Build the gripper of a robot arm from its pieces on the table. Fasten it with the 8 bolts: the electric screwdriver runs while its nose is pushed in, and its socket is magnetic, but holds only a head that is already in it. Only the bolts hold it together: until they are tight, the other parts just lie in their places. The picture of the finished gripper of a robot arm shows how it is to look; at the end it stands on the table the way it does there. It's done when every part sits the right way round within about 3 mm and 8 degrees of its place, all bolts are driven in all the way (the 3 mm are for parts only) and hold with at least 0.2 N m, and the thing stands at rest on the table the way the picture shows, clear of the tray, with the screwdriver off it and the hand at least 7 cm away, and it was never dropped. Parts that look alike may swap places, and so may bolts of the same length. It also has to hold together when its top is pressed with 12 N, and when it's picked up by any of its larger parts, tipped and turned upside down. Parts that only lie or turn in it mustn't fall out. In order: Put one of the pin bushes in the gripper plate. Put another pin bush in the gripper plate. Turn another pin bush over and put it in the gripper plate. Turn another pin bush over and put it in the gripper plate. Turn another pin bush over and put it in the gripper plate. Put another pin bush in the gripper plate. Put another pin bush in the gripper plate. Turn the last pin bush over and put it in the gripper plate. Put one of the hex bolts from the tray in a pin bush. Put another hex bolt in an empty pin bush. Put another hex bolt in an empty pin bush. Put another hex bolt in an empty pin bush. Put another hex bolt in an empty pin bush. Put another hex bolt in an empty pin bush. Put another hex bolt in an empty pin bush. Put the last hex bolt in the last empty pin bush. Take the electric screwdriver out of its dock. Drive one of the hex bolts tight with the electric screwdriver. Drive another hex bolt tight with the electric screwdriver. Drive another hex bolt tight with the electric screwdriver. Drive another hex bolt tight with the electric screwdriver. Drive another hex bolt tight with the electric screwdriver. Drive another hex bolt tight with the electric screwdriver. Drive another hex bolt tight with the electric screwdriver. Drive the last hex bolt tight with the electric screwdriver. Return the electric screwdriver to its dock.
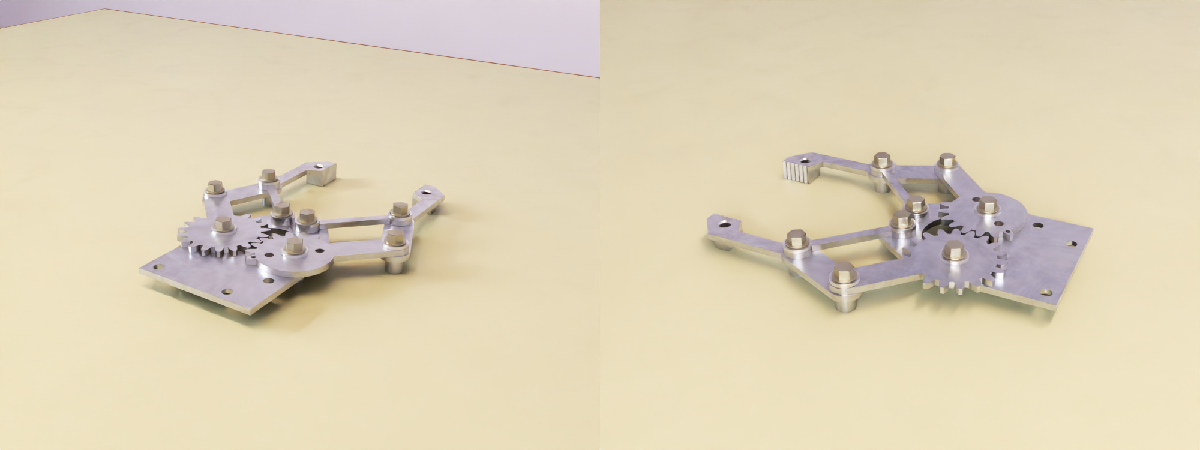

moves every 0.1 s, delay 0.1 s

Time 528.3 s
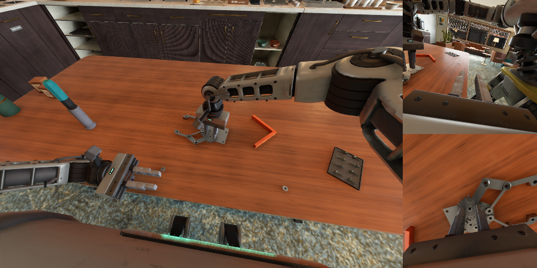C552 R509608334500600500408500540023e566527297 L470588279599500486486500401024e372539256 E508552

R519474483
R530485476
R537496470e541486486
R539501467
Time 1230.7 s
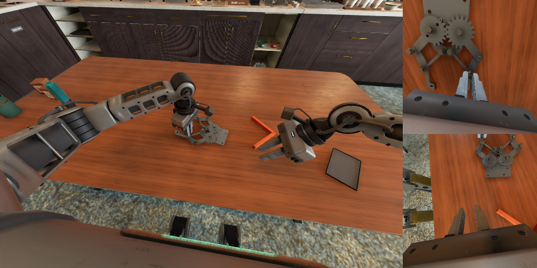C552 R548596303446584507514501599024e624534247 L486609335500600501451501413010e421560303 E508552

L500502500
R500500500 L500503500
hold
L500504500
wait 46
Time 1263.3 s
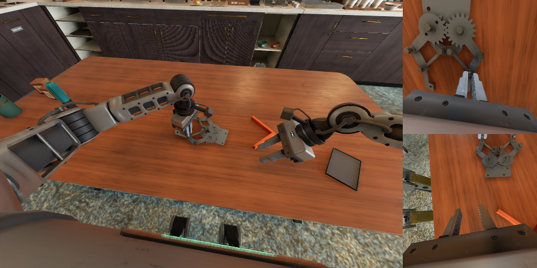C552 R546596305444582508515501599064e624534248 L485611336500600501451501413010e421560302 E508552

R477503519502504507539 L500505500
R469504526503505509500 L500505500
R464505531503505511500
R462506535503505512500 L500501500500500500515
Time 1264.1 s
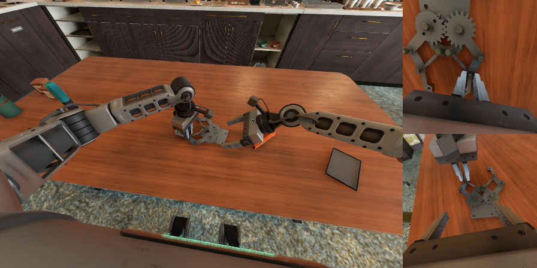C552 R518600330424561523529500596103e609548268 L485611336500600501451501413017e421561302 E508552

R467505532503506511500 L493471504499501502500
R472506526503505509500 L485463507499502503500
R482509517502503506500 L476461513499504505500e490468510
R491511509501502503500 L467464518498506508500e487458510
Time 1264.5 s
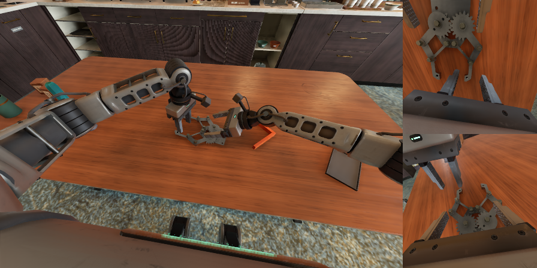C552 R506603342418549530535501594103e599557274 L477594340494600500448496415048e419551306 E508552

R498511504 L463466520497506508500e486455508
R500509501 L462467518496504507500e486456504
R500507500 L460467518496503506500e487458500
R500504501 L459467519497503505500e489462497
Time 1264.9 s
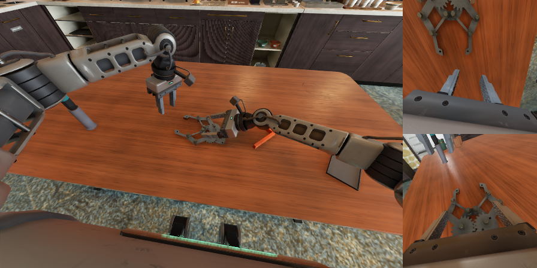C552 R505607343418549531536501593103e597561274 L460579349484599495443487419048e413532308 E508552

Re499501499 L458470518497503505500e490468496
L458473517497502504500e491471495
L457474515497501503500
L455473513498501502500e490478492
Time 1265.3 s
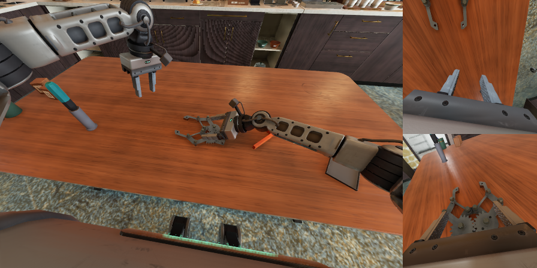C552 R505607343418549531536501593103e597561274 L441568356479597491441480421048e408521305 E508552

L454478511498501501500
L453479512498500500500
L452481510
L451483508499499499500
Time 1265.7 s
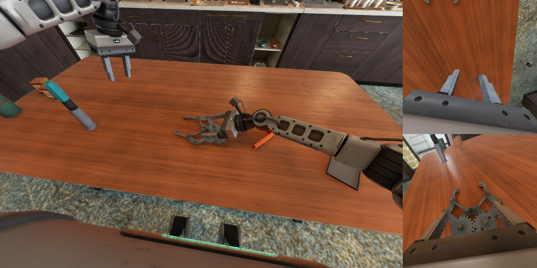C552 R505606343419549531536501593103e597560274 L423559360479597489441478422048e404514302 E508552

L449485505500499497500
L449487502501499496500
L450490499502499496500
L450493496502499495500
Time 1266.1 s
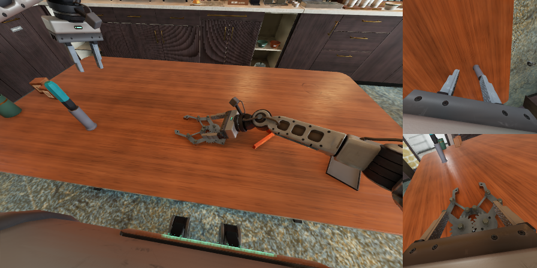C552 R505606343418549531536501593103e597561274 L398553361486598490441483421048e398513297 E508552

L450495493503499494500
L450496490504499494500
L454498488505499494500
L458499487505500494500
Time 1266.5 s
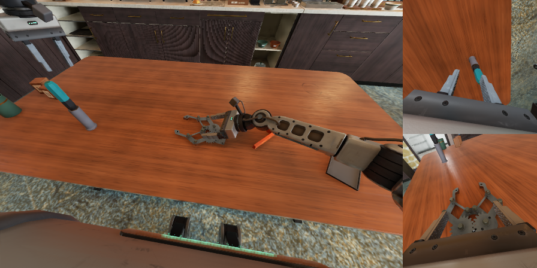C552 R505606343418549531536501593103e597561274 L377551357496600496441494419048e391514291 E508552

L468500489505500496500
L478501492504499497500
L488503496
L494505498e497499497
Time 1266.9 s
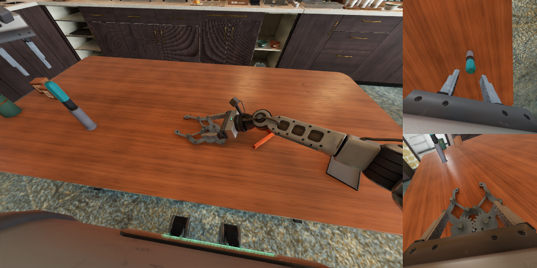C552 R505606343418549531536501593103e597561274 L369552354500600500441500419048e386515286 E508552

L498506500500500500500
L500504500
hold
hold
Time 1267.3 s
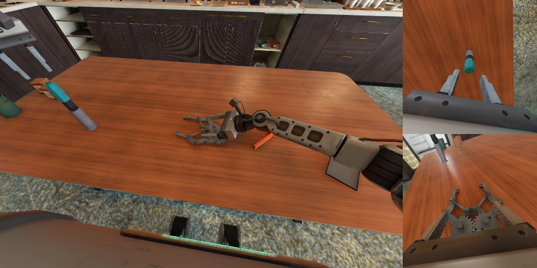C552 R505607343419549531536501593103e597561274 L369554354500600500441500419048e386515285 E508552

L500500500
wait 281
R500503500 L500505500
R501508500 L501514500
R501511499 L502523500
R501511500 L501528501
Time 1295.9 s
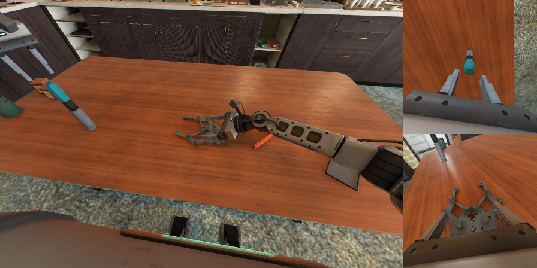C552 R506610343418549531536501593103e596563273 L369560354500600500441500419048e385518284 E508552

R501510500500501500500 L500529501
R501507500 L499529500
R500505499 L499528499
R500506499 L500529499
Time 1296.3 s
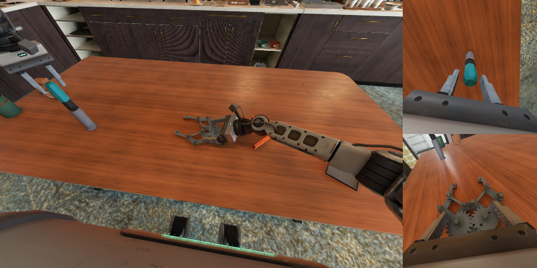C552 R506613343419549532537500593103e595565273 L369571354500600500441500419048e383522283 E508552

R501508499 L501527500
R502510498 L500523500
R502512498 L500516501
R503513498 L500508501
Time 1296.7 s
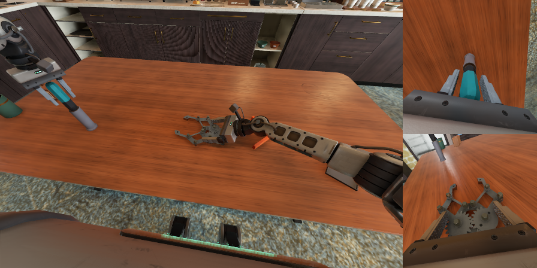C552 R506613343418547533537500593103e595566272 L369582354500600500442500419048e383526283 E508552

R503514498
hold
L500500501500499500460
L500500501500499500460
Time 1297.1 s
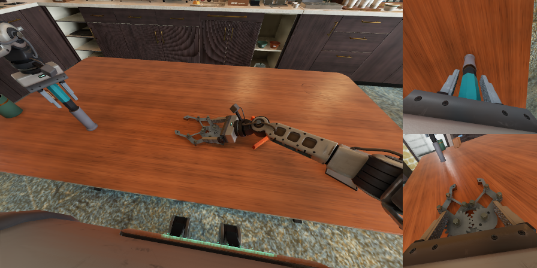C552 R506613344418546533537500593103e595567272 L369583354500600500442500419048e383526283 E508552

L500500501500500500460
L500501500499500500490
L500501500499500500490
L500501500500500500490
hold
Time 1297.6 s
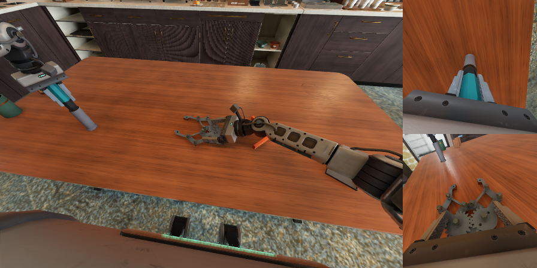C552 R506613344418546533537500593103e595567272 L369583354500600501442501419030e383526283 E508552

hold
hold
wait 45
R502515497 L499494501
R502517498 L499484501
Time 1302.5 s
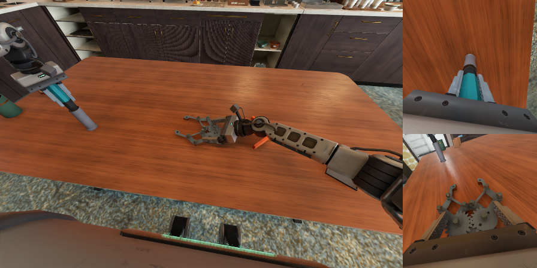C552 R506613344418546533537500593103e595567272 L369582354500600501442501419030e383525283 E508552

L501472501
R502518497 L502464502
R502519496 L501461501
L500461501
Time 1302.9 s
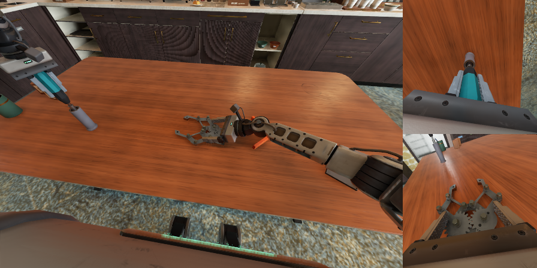C552 R506613344417545533537500593103e594567272 L369565354500600501442501418030e383521283 E508552

L500462502
L501462503
L511471503499499500500
L527485504499497500500e502492500
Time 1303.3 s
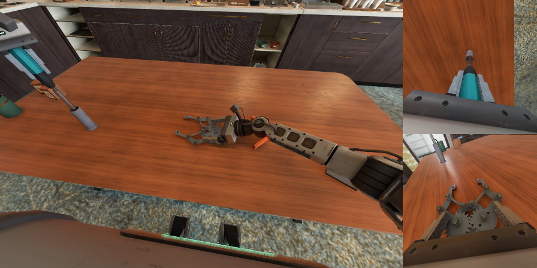C552 R506613344417545533537500593103e594567272 L371552354500600500443501418030e386516286 E508552

L540500506500495501500
L546512507500493500500
L549519507500493499500
L550519506500493499500
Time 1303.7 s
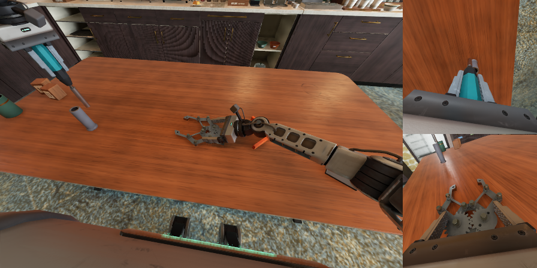C552 R506613344417545533537500593103e594567272 L392557356500600501451501413030e386517286 E508552

L552516505499494500500
L555513504499495500500
L556511504500495500500e511499513
L554508506500496499500
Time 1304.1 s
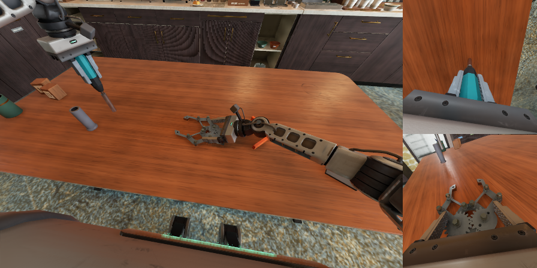C552 R506613344417545533537500593103e594568272 L416563357499600500459500409030e389518290 E508552

L554506506500496499500
L556505506500497500500
L555503506500497500500
L554503506500497500500e527496520
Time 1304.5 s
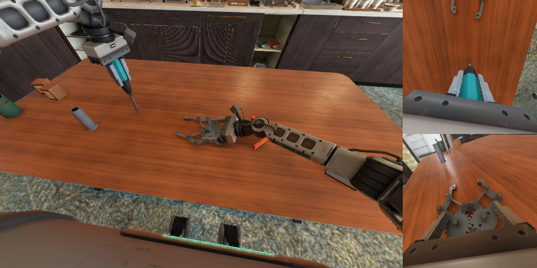C552 R506613344417545533537500593103e594568272 L437564359500600500463500407030e398518299 E508552

L554503506500497500500
L555503506500497500500
L554503505500497499500
L554503505500497499500
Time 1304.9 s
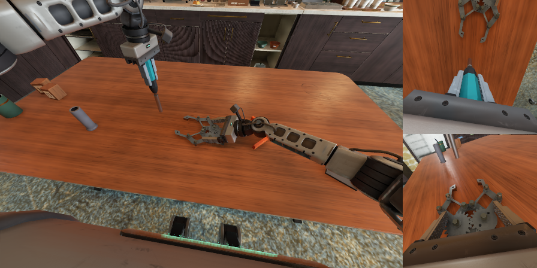C552 R506613344417545533537500593103e594567272 L464565361500600500468500405030e413517308 E508552

L553503506500497500500
L553504507500498500500
L551504506500498500500
L547503504500497500500
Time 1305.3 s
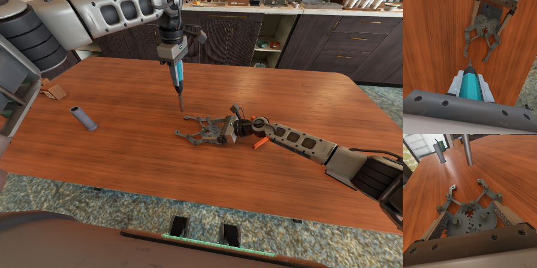C552 R506613344417545533537500593103e594567272 L487567362500600500471500404030e432517313 E508552

L537506503
L524511503500499500500
L512513503
L505512502
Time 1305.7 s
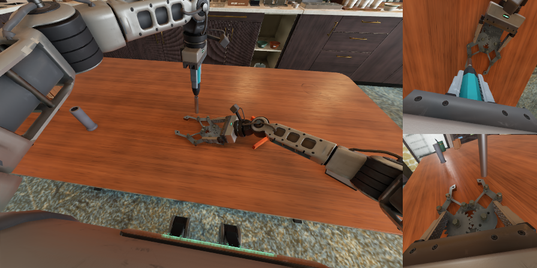C552 R506613344417545533537500593103e594567272 L496570363500600500473500404030e443519315 E508552

L502509501
L501506501
hold
L500501501
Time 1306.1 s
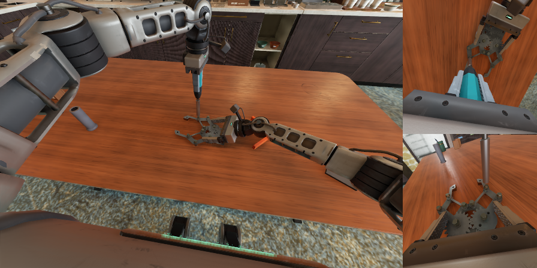C552 R506613344417545533537500593103e594567272 L496573363500600500473500404030e443520315 E508552

hold
hold
hold
hold
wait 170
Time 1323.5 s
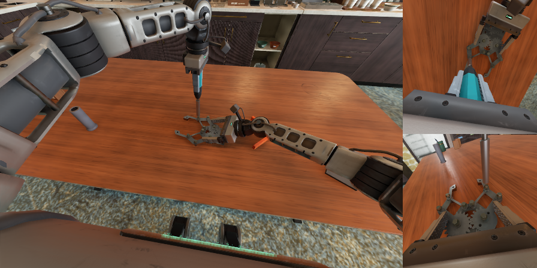C552 R506613344417545533537500593103e594567272 L496573363500600500473500404030e443520315 E508552

hold
hold
hold
hold
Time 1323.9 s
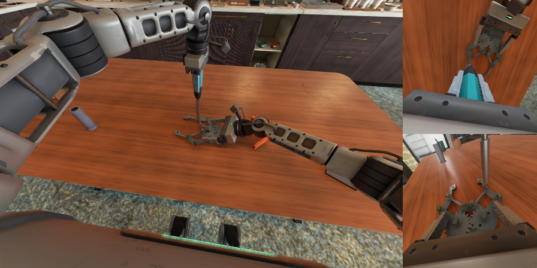C552 R506613344417545533537500593103e594567272 L496573363500600500473500404030e443520315 E508552

hold
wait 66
L501503501
L501506500
L501507500
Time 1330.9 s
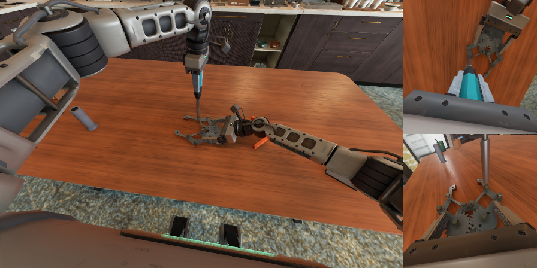C552 R506613344417545533537500593103e594567272 L496574363500600500473500404030e443521315 E508552

L500506501
L500505501
L500504502
L500504502
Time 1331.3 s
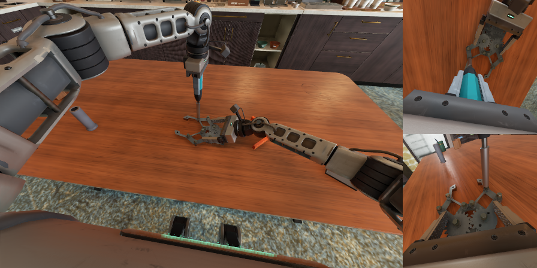C552 R506613344417545533537500593103e594567272 L496576363500600500473500404030e443522315 E508552

R502519497
L500505501
hold
L500505501
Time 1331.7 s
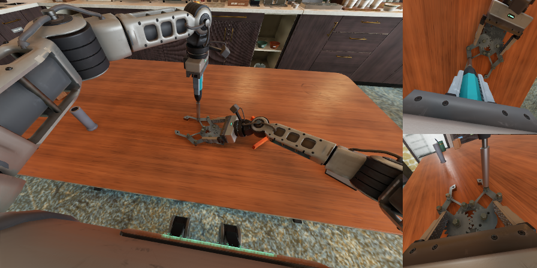C552 R506613344417545533537500593103e594568272 L496576363500600500473500404030e443522315 E508552

L500506501
hold
L499506502
L499507502
L500507502500500499500
